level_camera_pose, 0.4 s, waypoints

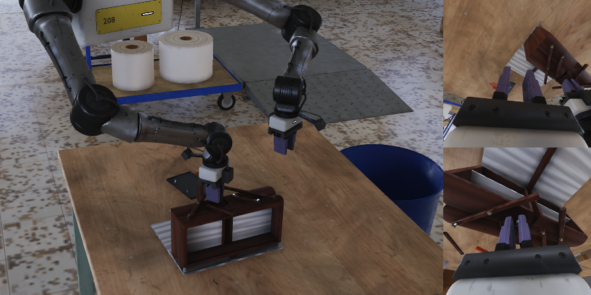R 4 993 1613, 0 100 0, 46 0 89, 10. L 196 896 1724, 0 100 0, -62 0 -78, 26. Base. Camera 1174, 1 46 89, 100 -2 0
R501748653500600500546500589010 L549724681500600500438500422026 B500500500

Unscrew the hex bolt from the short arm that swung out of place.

R501748653500600500599500512010
